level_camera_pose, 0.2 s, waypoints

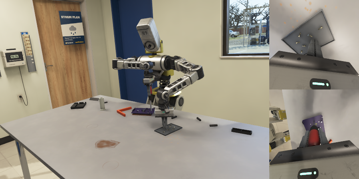R 82 389 1495, 0 100 0, -39 0 -92, 30. L 142 533 1193, 0 100 0, -99 0 15, 2. Base. Camera 549, -2 23 97, 100 9 0
R520597624500600500461500408030 L536633548500600500401500515002 B500500500

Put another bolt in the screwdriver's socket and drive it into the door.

R520598624500600500461500408020 L536631548500600500401500515000
